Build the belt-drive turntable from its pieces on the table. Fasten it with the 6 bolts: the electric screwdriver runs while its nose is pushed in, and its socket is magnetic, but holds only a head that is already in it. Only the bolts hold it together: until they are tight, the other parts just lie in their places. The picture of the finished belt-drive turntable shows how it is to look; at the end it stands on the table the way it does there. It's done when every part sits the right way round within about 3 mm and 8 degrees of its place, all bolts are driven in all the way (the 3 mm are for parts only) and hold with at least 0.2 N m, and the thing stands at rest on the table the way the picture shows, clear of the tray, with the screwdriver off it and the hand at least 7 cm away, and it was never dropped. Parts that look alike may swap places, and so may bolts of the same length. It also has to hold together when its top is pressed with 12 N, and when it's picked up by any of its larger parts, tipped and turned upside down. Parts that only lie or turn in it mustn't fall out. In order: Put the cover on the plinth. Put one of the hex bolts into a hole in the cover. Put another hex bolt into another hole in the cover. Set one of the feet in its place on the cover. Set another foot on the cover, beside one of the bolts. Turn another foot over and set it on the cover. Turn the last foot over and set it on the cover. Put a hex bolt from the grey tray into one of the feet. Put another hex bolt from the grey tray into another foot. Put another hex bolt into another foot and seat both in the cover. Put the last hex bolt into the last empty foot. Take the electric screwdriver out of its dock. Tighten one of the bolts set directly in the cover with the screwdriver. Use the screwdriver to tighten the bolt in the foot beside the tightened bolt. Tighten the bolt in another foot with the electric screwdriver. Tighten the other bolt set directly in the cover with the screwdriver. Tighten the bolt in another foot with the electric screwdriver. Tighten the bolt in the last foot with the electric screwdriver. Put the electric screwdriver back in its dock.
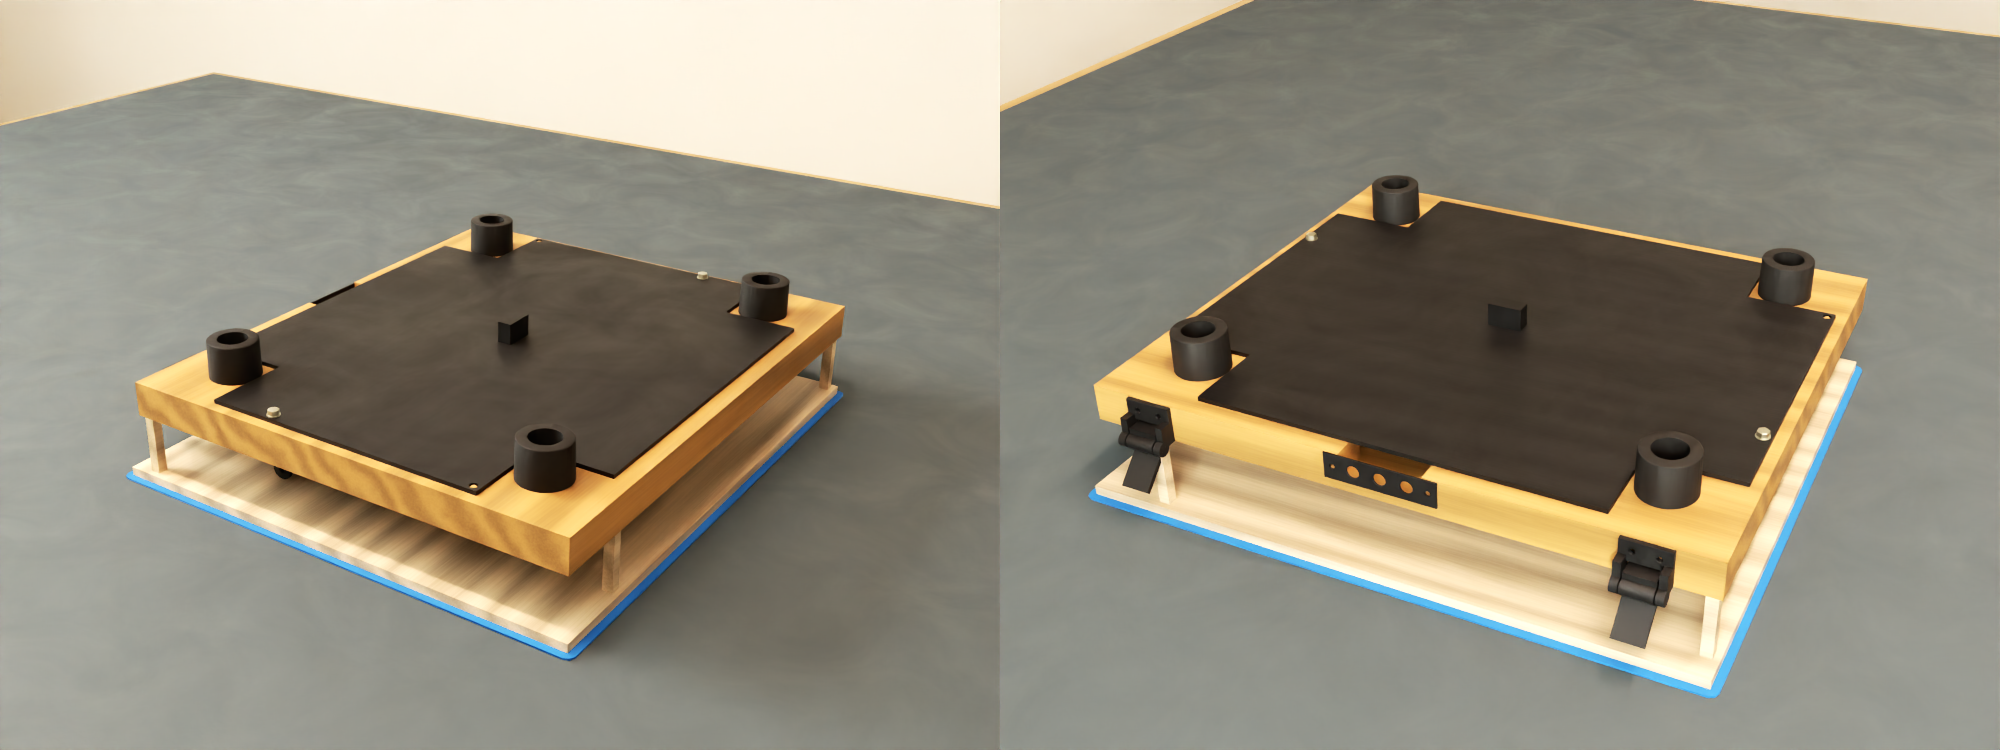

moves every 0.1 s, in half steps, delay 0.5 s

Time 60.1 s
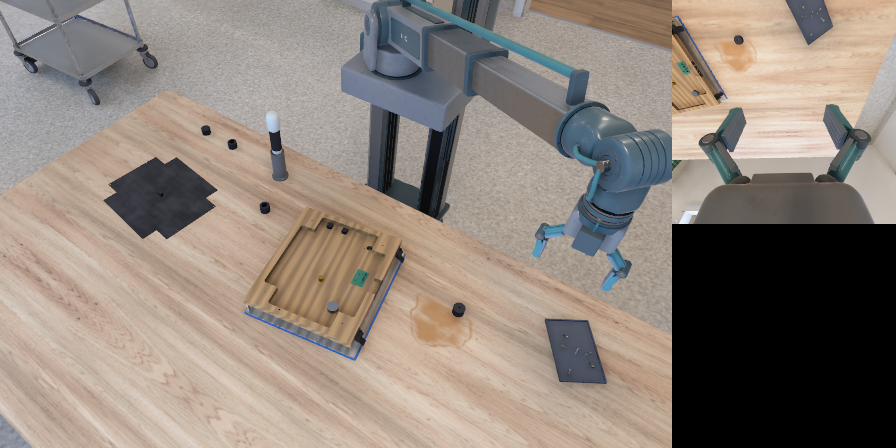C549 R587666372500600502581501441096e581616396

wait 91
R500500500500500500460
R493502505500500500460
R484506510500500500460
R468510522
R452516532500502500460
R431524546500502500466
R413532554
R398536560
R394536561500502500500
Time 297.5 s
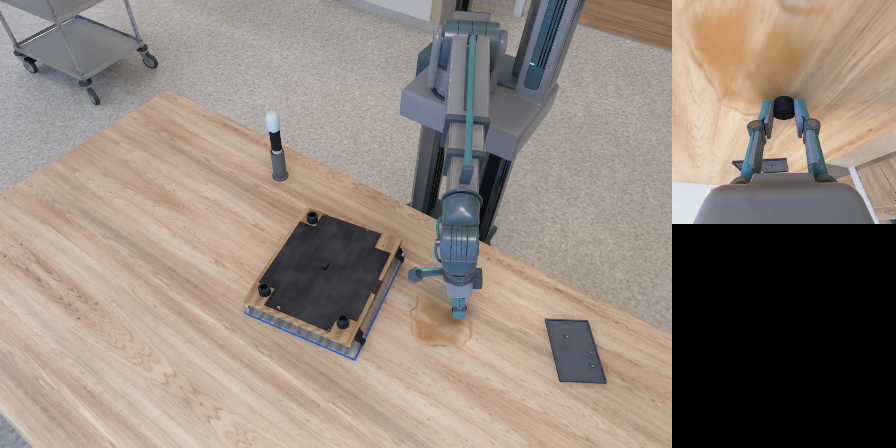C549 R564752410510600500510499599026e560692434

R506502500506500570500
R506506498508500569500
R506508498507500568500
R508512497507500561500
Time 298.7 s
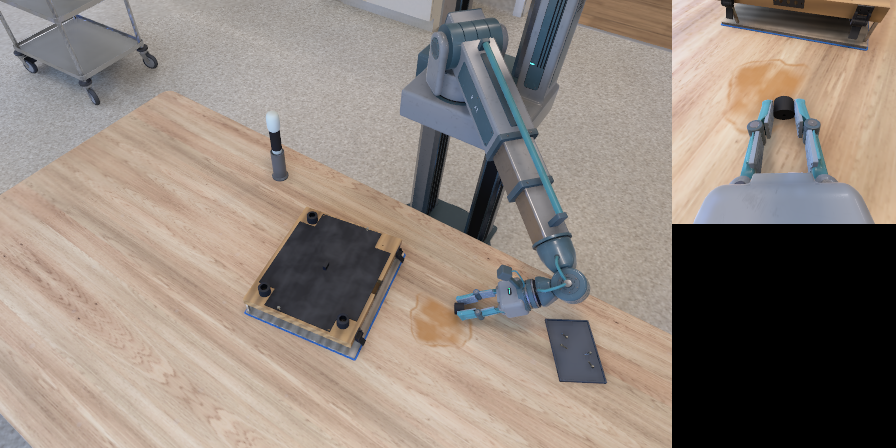C549 R566755409412547509510500600026e610719427

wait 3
R500502500
R500504500
hold
R501504502
R501504502
R500500500
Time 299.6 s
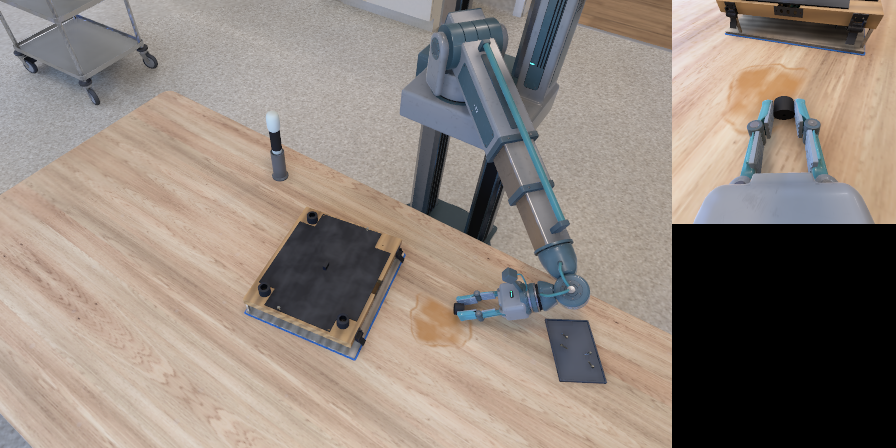C549 R566755409409541509510500600026e612722426

hold
hold
hold
hold
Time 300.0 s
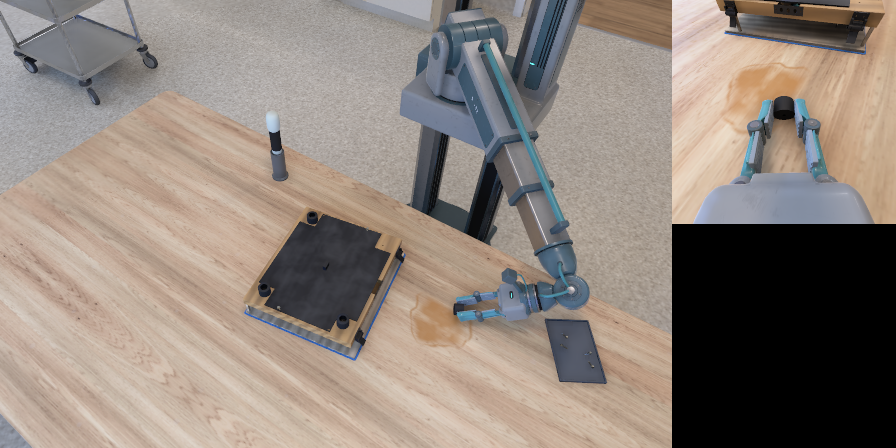C549 R566756409409541509510500600026e612722426

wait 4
R498500501500500500515
R498500501500500500506
hold
hold
R500498500500500494509
R498494501498500482500
R496490499497500467500
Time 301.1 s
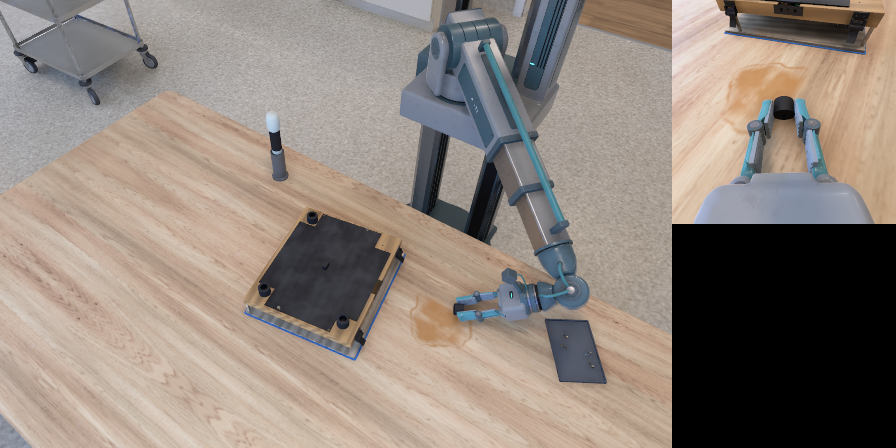C549 R566756409409541509510500600027e612722426

R496488499495500451500
R494488500495500440500
R494488500493500432500
R492490501492500431500
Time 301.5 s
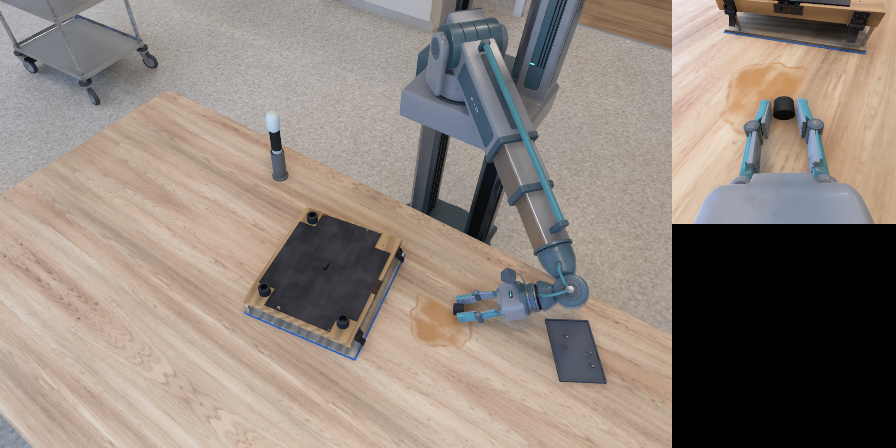C549 R566756409410543509510500600032e611722427

R492494501492500431500
R489496500492500431500
R489498500492500431500
R489500500492500431500
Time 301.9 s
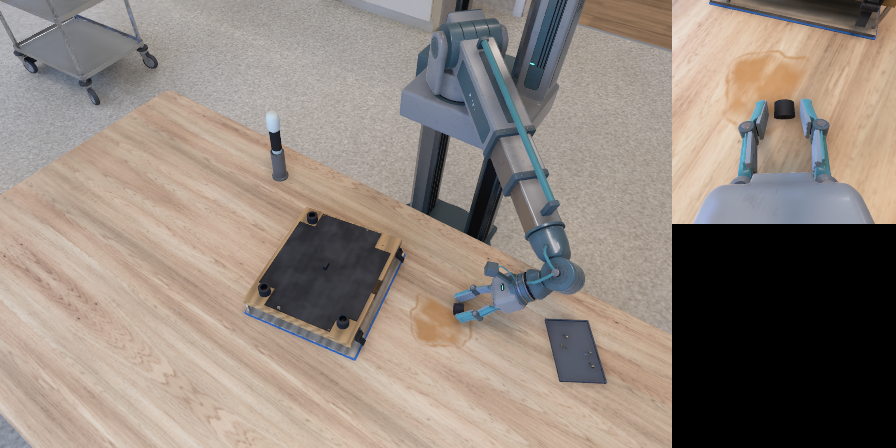C549 R565754409427567508510500599042e604710428

R491502499492500431500
R492504501492500431500
R491506499492500431500
R492508501493500434500
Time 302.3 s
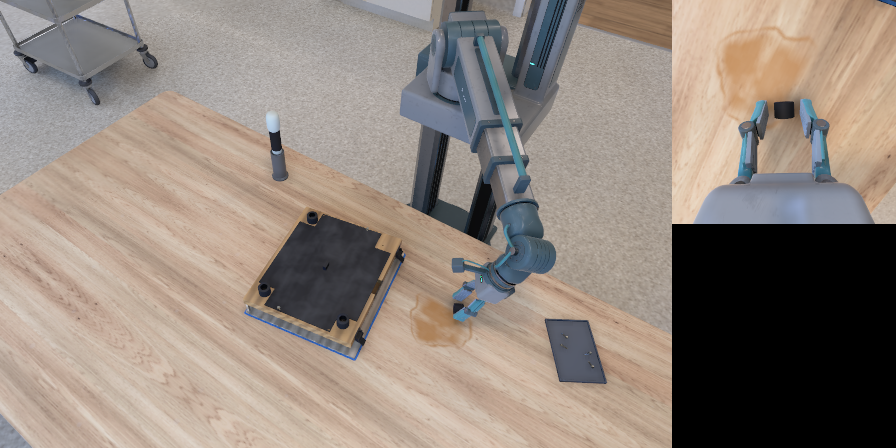C549 R564752409460592504511500599042e587697431

R492508501493500441500
R494508500496500453500
R494506500496500465500
R496504501498500477500
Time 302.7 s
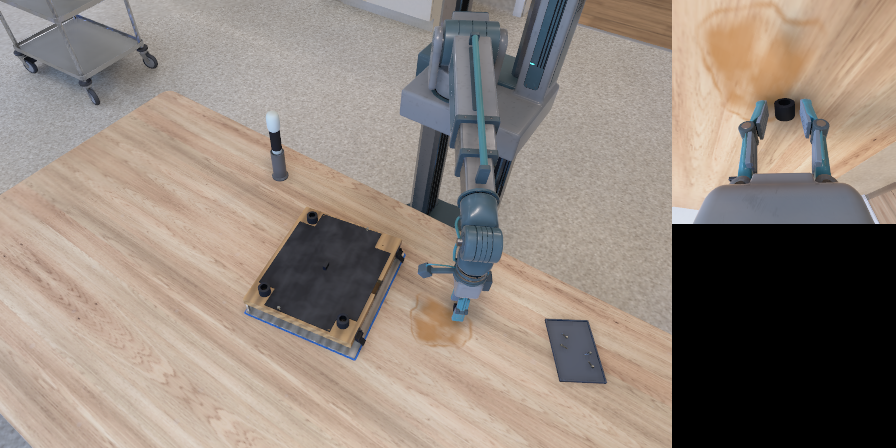C549 R563753410501600500511500599041e566692433

R498502501498500488500
hold
hold
hold
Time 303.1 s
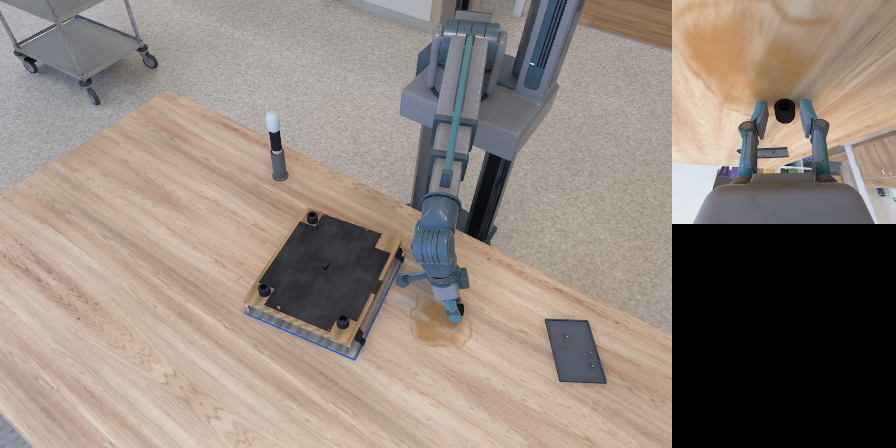C549 R561754410534594497511500599041e548696435

hold
hold
hold
hold
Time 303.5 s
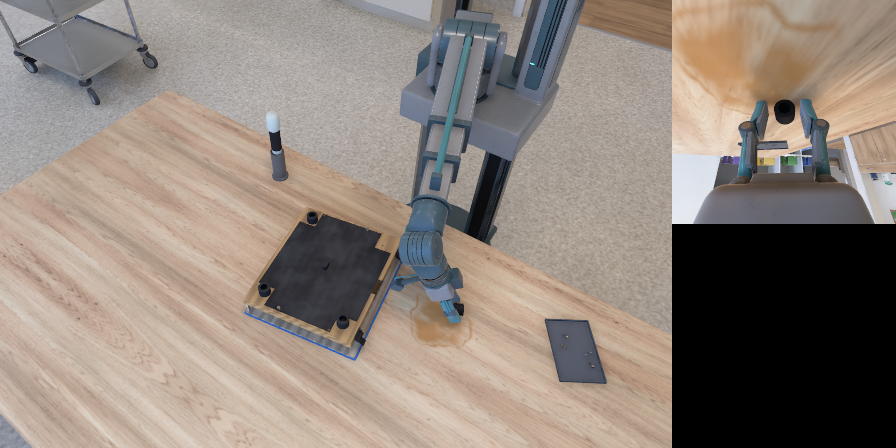C549 R561754410541591496511500599041e543698435

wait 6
R500500500500500500460
R500500500500500500460
R500500500500500500460
hold
R500500500500500500467
hold
hold
hold
hold
hold
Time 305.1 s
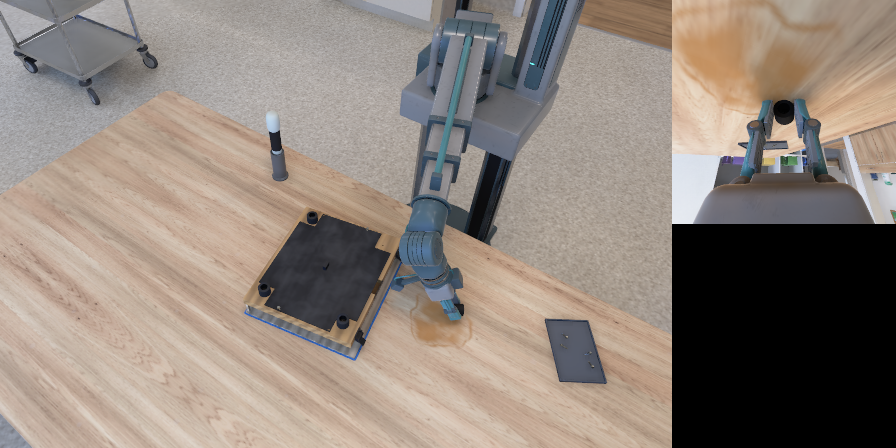C549 R561754410541591496511500599027e543698435

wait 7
R503492501501500502500
R503476501503498508500
R498466507507498521500
R486466514513498536500
R470470528518502549500
R451470546520506556500
